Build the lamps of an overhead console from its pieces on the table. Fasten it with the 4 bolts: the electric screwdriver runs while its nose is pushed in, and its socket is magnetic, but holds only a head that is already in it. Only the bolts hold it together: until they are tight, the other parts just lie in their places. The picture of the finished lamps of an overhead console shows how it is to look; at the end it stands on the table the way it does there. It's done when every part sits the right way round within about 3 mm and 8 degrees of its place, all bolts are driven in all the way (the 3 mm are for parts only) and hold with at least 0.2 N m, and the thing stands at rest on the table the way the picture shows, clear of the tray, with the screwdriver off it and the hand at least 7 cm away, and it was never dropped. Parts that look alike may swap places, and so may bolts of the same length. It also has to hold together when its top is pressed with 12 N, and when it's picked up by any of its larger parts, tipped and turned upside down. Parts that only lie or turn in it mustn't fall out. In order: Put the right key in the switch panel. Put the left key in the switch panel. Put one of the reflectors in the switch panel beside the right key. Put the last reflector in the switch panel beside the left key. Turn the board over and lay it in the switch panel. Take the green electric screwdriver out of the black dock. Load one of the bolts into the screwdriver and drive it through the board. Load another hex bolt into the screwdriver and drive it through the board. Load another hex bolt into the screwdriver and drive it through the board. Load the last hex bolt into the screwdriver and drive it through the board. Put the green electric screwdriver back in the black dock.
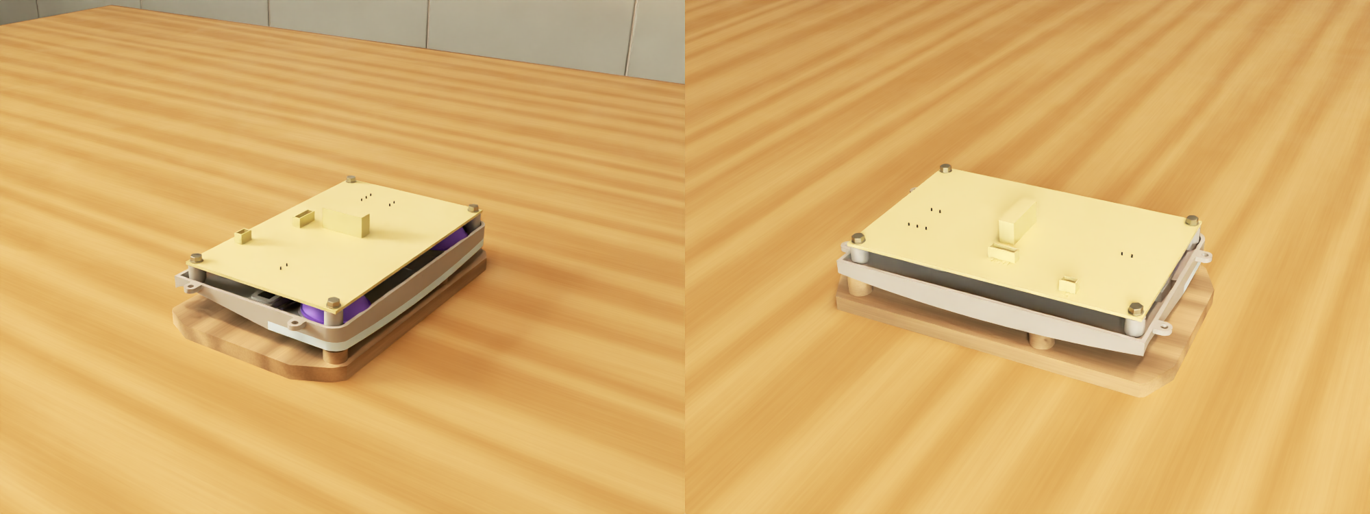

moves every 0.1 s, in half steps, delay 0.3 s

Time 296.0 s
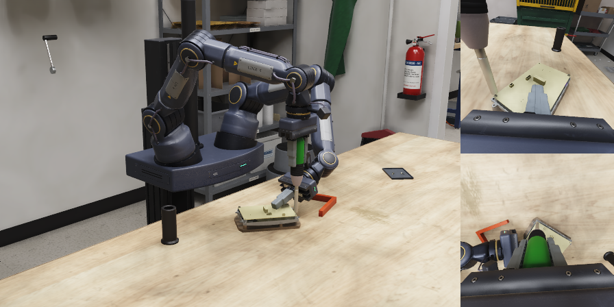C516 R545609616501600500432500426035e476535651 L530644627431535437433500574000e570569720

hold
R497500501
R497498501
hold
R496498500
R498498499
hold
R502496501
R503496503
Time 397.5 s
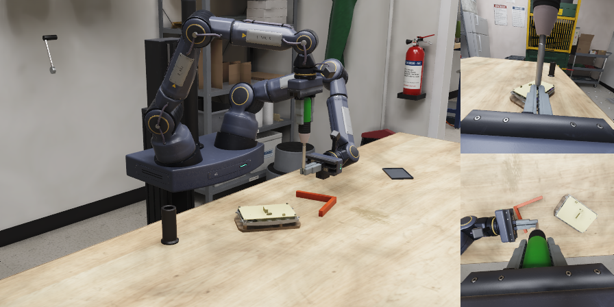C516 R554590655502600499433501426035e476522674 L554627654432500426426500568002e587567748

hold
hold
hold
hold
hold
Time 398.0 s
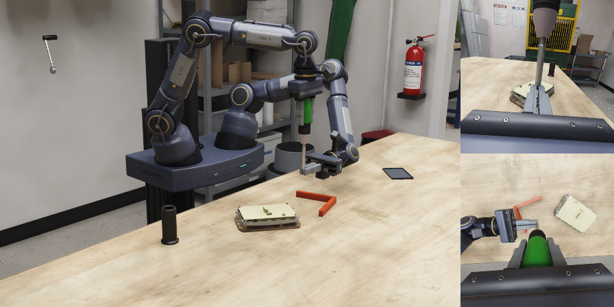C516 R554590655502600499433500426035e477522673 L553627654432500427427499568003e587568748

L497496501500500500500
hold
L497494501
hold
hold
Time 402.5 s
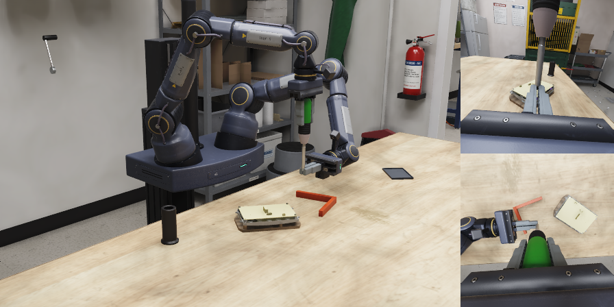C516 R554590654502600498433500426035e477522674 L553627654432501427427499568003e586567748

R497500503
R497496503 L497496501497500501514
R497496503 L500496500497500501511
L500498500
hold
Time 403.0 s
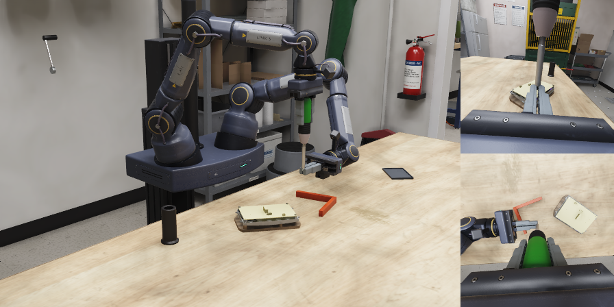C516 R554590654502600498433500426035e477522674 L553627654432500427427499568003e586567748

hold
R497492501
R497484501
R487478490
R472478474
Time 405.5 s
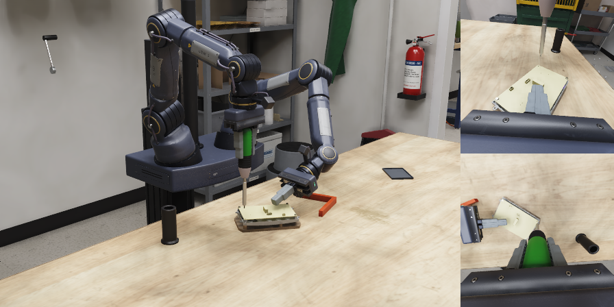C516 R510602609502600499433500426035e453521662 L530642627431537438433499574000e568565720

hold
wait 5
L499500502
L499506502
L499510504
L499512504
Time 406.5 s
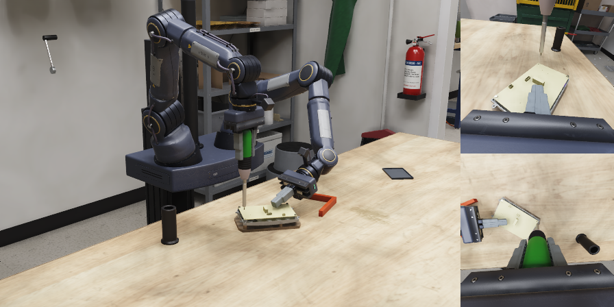C516 R510603609502600499433500426035e453521661 L530643627431537438433499574000e568566720

L499512502
L501516503501500498500
hold
hold
hold
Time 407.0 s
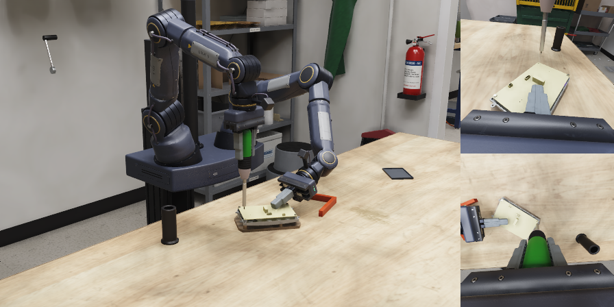C516 R510602610502600499433500426035e453521661 L530644627431536437433499574000e568568719

hold
hold
Le504508501
hold
hold
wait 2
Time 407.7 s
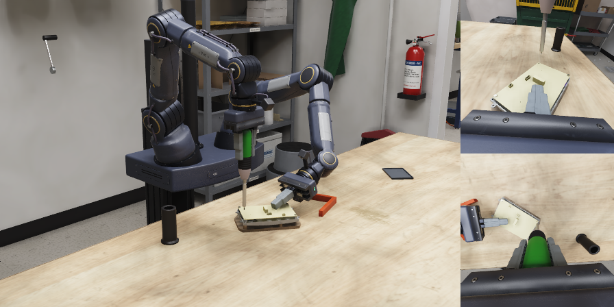C516 R510603610502600499433500426035e453521661 L530644627431535437433500574000e569568720

hold
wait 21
R502502501
R503512499
R503520499
R503524499
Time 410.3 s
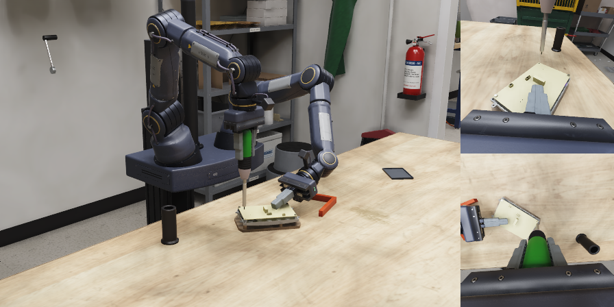C516 R510603610502600499433500426035e453521661 L530644627431535437433500574000e570569720

R502520501
R499514502
R499508502
R499506502
hold
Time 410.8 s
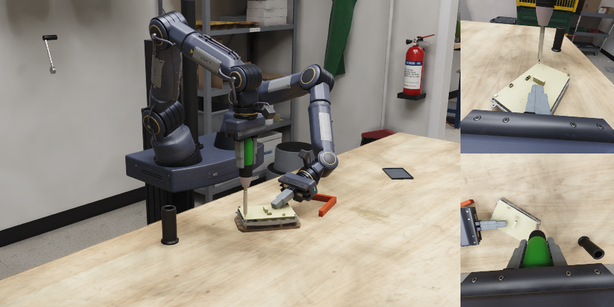C516 R511608609502600499433500426035e455522660 L530644627431535437433500574000e570569720

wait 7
R499498502
R501496503
hold
R500496504
hold
hold
R498496499
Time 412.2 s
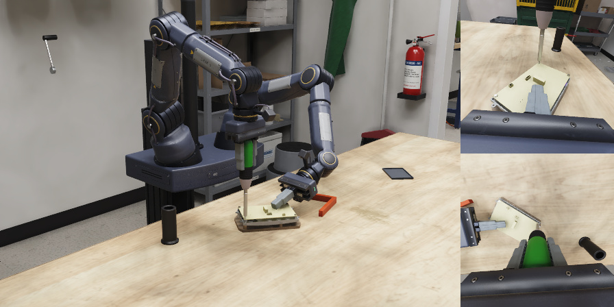C516 R511609609501600499433500426035e456523659 L530644627431535437433500574000e570569720

hold
hold
R502498501
hold
R503496503
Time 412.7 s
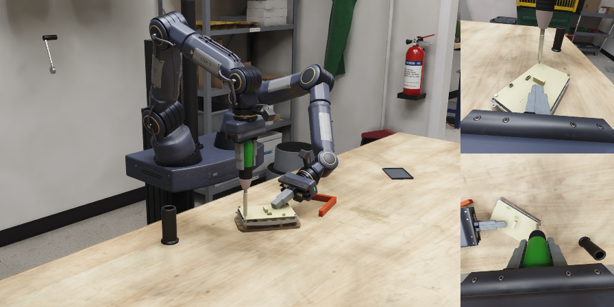C516 R511609609502600499433500426035e455522659 L530644627431535437433500574000e570569720

R500496504
R498496506500500500500
R495498502
R494498500
R497498497
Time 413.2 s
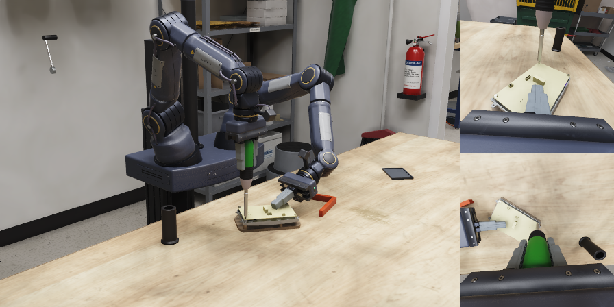C516 R511609609501600499433500426035e456523659 L530644627431535437433500574000e570569720

hold
R502500501
hold
R500500504
hold
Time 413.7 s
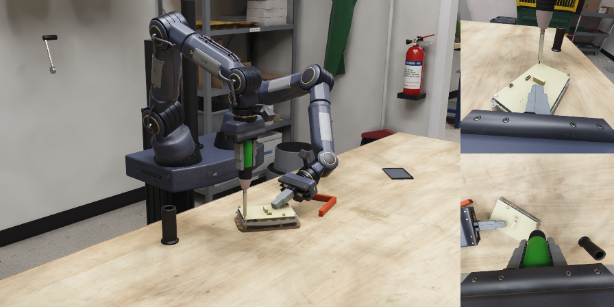C516 R510609609501600499433500426035e455523659 L530644627431535437433500574000e569569720

hold
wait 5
R501498503
R502496501
R504496501
hold
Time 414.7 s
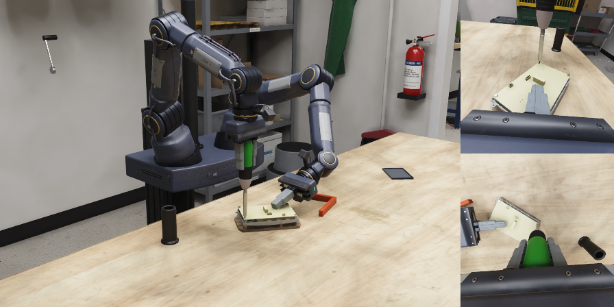C516 R510609609501600498433500426035e456522660 L530644627431535437433500574000e570569720

R500496504
R499496504
R497496503
R496496500
R496498499
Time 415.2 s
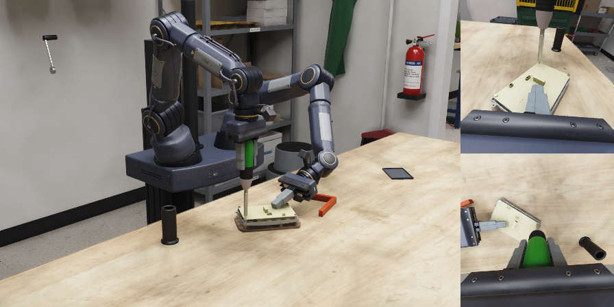C516 R511609609501600499433500426035e456523659 L530644627431535437433500574000e570569720

R499498497
R503498499
R504498500
R505498504
R502496507
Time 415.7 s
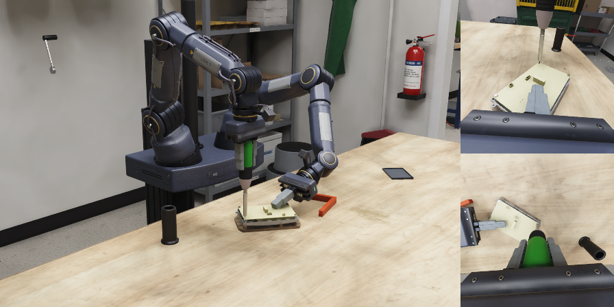C516 R511609609501600499433500426035e455523659 L530644627431535437433500574000e569569720

R497496507
R494496504
R494498500
R496498499
R500500500
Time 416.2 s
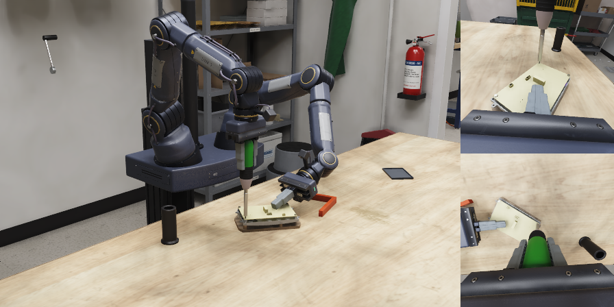C516 R511609610501600498433499426035e456522660 L530644627431535437433500574000e570569720

R504500501
hold
hold
hold
hold
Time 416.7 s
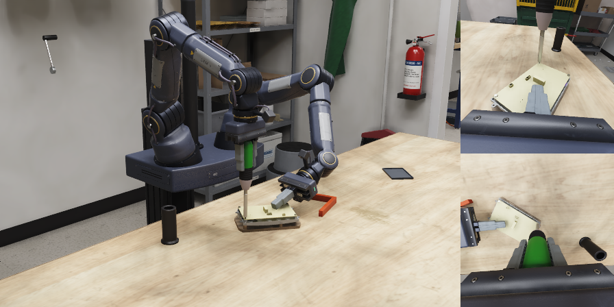C516 R511610609501600499432500426035e456523659 L530644627431535437433500574000e570569720

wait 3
R499498502
R499504502
R499508502
R499508502
R499508502
R499508502
hold
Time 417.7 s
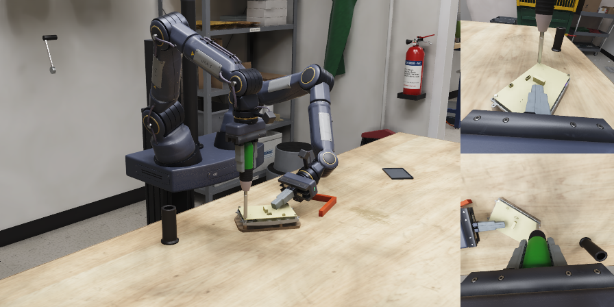C516 R511611609501600499433500426035e456523659 L530644627431535437433500574000e570569720

hold
hold
hold
R499506502
hold
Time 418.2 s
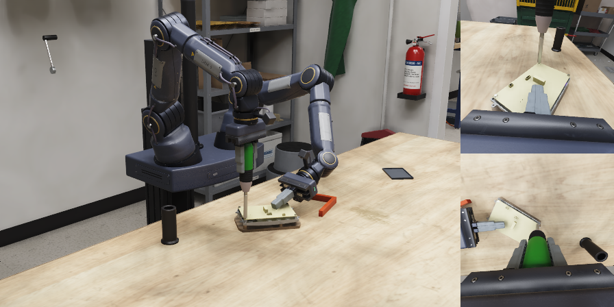C516 R511611609501600499433500426035e456523659 L530644627431535437433500574000e570569720

R499506502
hold
R499506502
hold
R499506502
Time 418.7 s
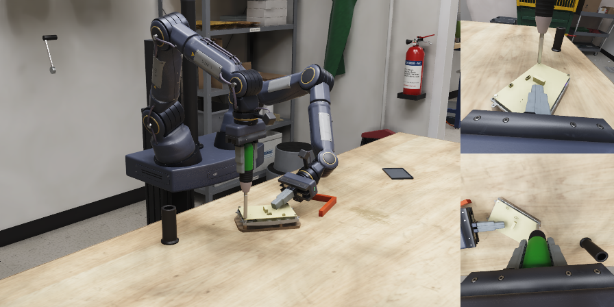C516 R511612609501600499433500426035e456523659 L530644627431535437433500574000e570569720

hold
R499506502
hold
R499506502
hold
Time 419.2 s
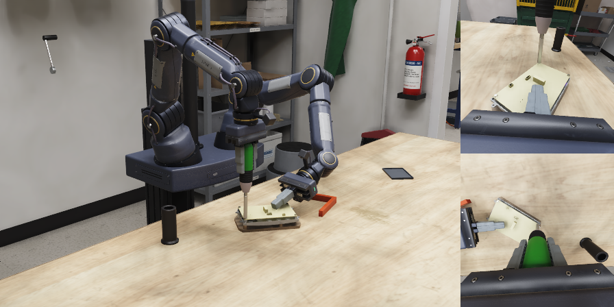C516 R511612609501600499433500426035e456523659 L530644627431535437433500574000e570569720

R499506502
hold
R499506502
hold
R499506502
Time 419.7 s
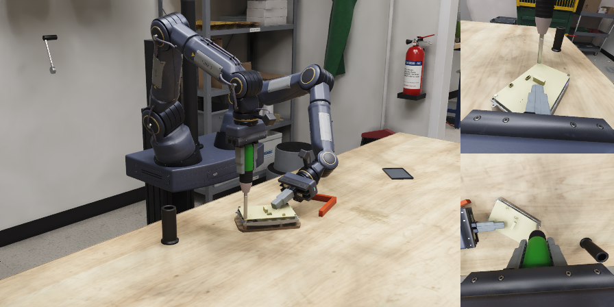C516 R511612609501600499433500426035e456523659 L530644627431535437433500574000e570569720

hold
R499506502
hold
R499506502
hold
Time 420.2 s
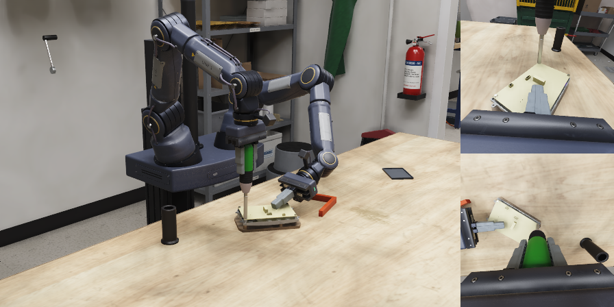C516 R511612609501600499433500426035e457523659 L530644627431535437433500574000e569569720

hold
hold
R499506502
hold
hold
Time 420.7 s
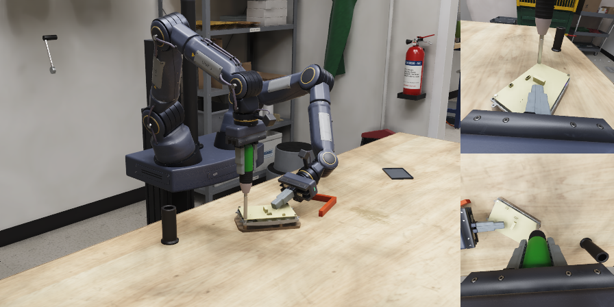C516 R511612609501600499433500426035e457523659 L530644627431535437433500574000e569569720

hold
hold
hold
hold
R499508502
hold
R499506502
hold
hold
hold
hold
hold
hold
hold
hold
hold
hold
hold
hold
hold
hold
R499508502
hold
hold
R499508502
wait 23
R499506502
R499498502
R499486502
R499476502
R498466506
R495458524
R490462546
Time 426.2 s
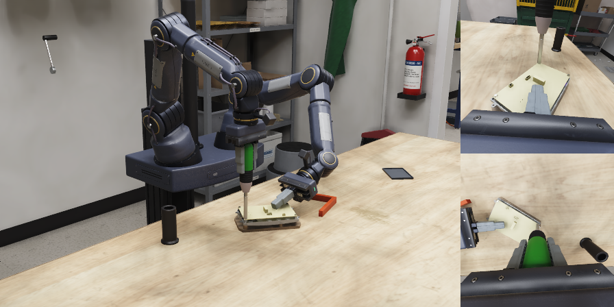C516 R511611609501600499433500426035e456523659 L530644627431535437433500574000e570569720

R485476569
R483488586
R483500581
R488504564500500500500
R492512538
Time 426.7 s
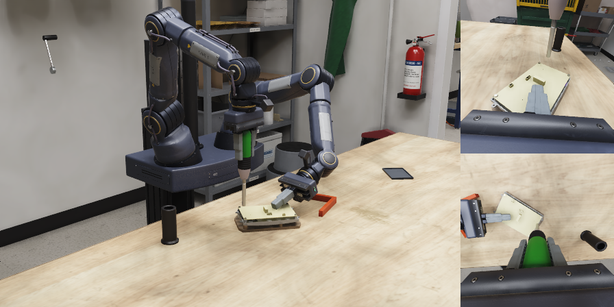C516 R509604617502600499433500426035e450519664 L530644627431535437433500574000e569569720

R496514516
R499510504
hold
hold
R499496502
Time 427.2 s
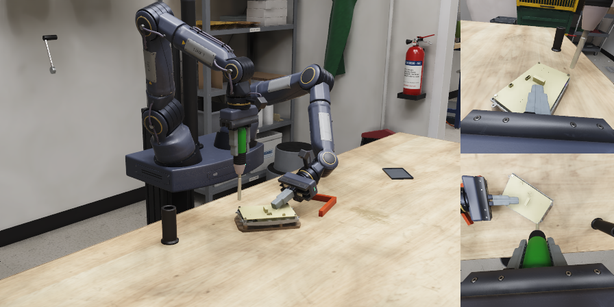C516 R506606631501600498433500426035e444516670 L530644627431535437433500574000e569569720

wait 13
R499502502498500499500
R497508503497500497500
R496512505
R497512503
R499510502498500499500
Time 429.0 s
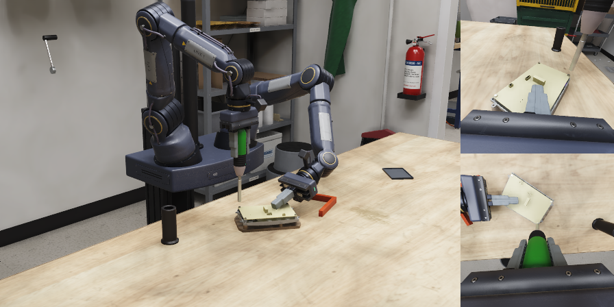C516 R506608631502600498433500426035e444516670 L530644627431535437433500574000e570569720

R499508502
R499504502
R500500500
R502498501
R500498504
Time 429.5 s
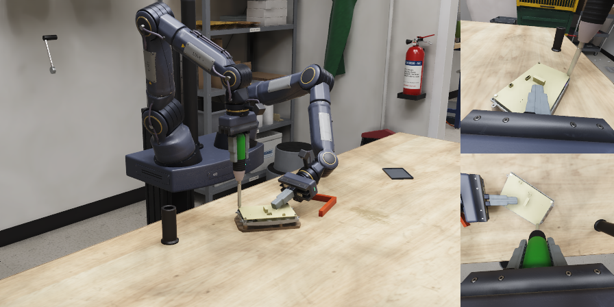C516 R506611631503600497433500426035e444516670 L530644627431535437433500574000e570569720

R498498506
R494498504
R494498500
R495498496
R499498497
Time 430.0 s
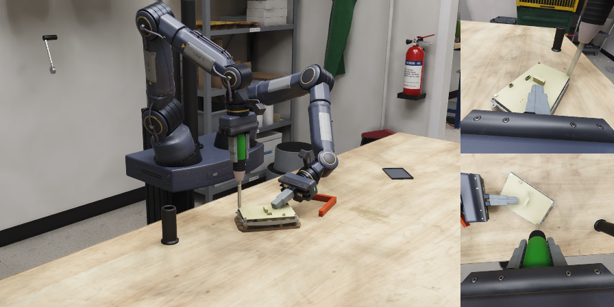C516 R506611631503600496433499426035e444516670 L530644627431535437433500574000e569569720

R502500501
R501500503
R499502502
R499506502
R499508502
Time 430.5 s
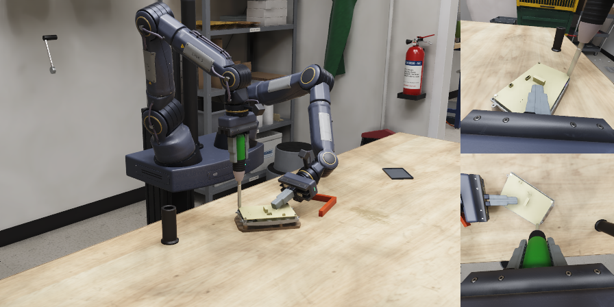C516 R506611631504600497432500426035e444516669 L530644627431535437433500574000e569569720

R499510502
R497510501
R497510501
hold
hold
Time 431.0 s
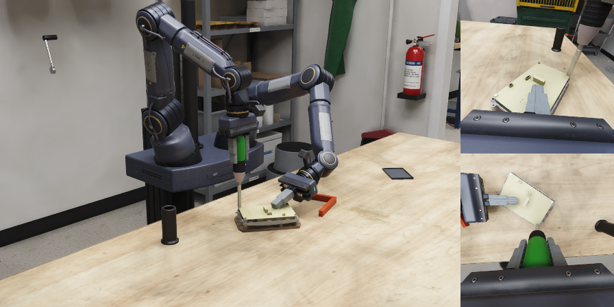C516 R506612631504600496433500426035e445516669 L530644627431535437433500574000e570569720

hold
hold
hold
hold
hold
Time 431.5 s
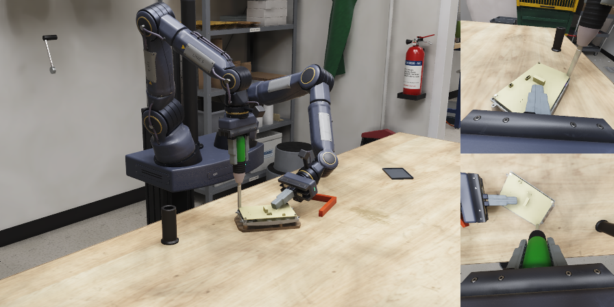C516 R506613631504600496433500426035e445517669 L530644627431535437433500574000e570569720

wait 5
R497504501
R497498501
R497490501
R497482501
R502474501
R510456497
R529456492
R558472480
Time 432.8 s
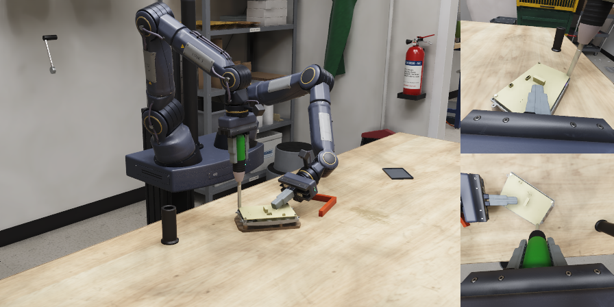C516 R506611631504600497433500426035e444516670 L530644627431535437433500574000e569569720

R585490469
R596500465
R596498465
R593496466
R591498467
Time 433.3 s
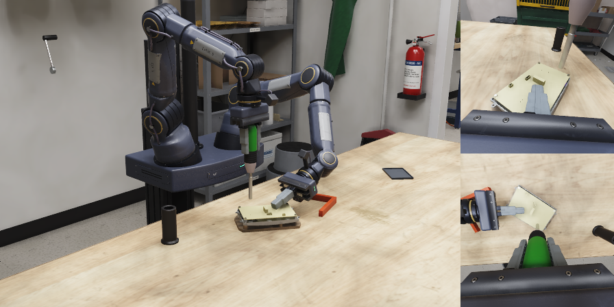C516 R517604627503600497433500426035e452518667 L530644627431535437433500574000e569569720

R578500473
R562504479
R534510490
R514514497
hold
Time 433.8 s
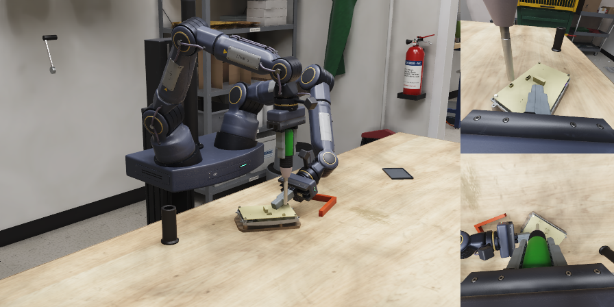C516 R540604618503600497433500426035e473528660 L530644627431535437433500574000e570569720

hold
hold
hold
hold
hold
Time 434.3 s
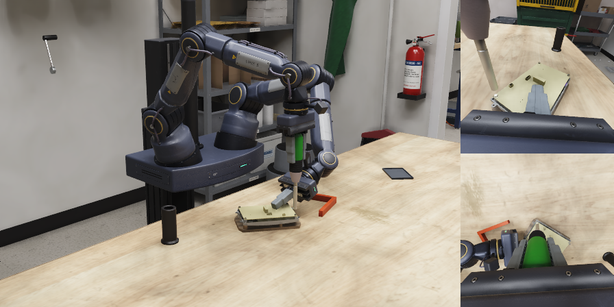C516 R545607617503600497433500426035e477531658 L530644627431535437433500574000e570569720

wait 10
R500498500
R500504500
R501510498502500501500
R500514500
R500512500502500501500
R499508502
R500504500
R500502500
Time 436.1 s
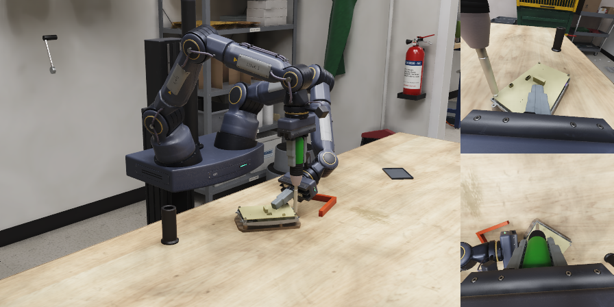C516 R545610616503600498433500426035e478532658 L530644627431535437433500574000e570569720

R503498499
R501496503
R500498506
R495498507
R494498504
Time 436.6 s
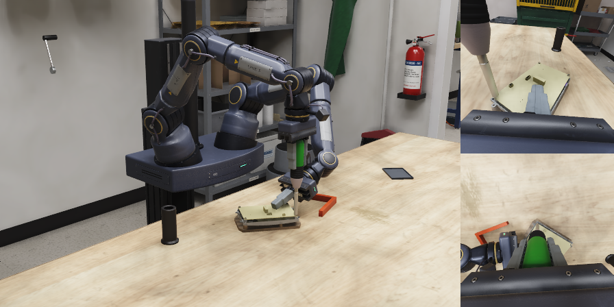C516 R546611616502600498432500426035e479533657 L530644627431535437433500574000e570569720

R494498500
R497498497
hold
R501500503
R501502503
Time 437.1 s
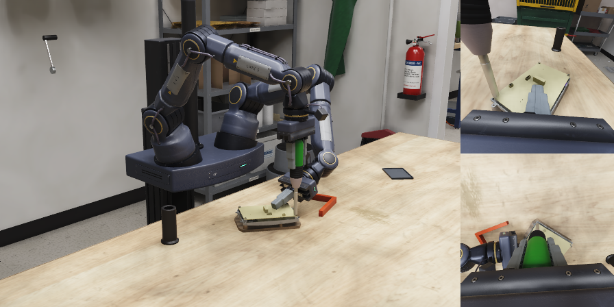C516 R545611616503600497433500426035e478532657 L530644627431535437433500574000e570569720

R499504502
R497506501
R497508501
R499510502
R499512502
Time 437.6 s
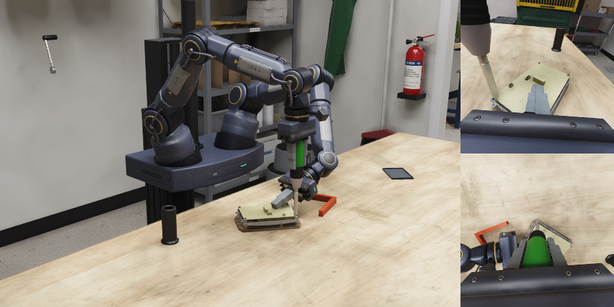C516 R545611616503600498433500426035e479533657 L530644627431535437433500574000e570569720

hold
hold
hold
hold
hold
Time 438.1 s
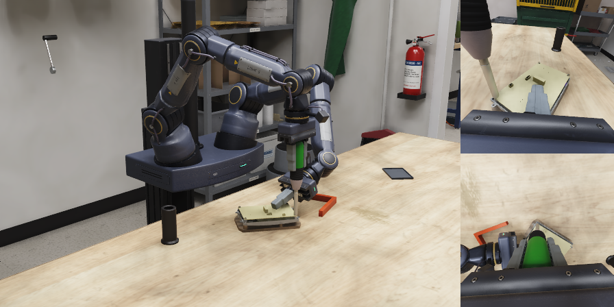C516 R545612616503600498433500426035e479533657 L530644627431535437433500574000e570569720

hold
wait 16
R499502502
R499496502
R499488502
R497480501
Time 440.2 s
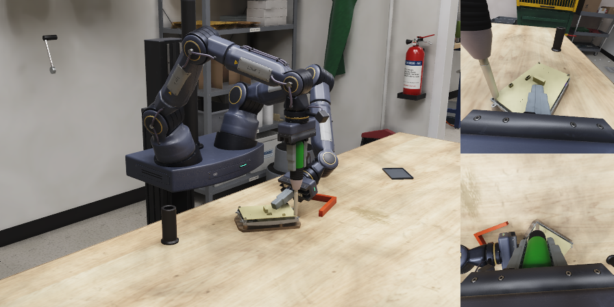C516 R545612616503600498433500426035e479533657 L530644627431535437433500574000e570569720

R497462501
R497442501
R484432498 L498508506
R461430491500498500500 L498496506
R433444484500496500500 L500474506
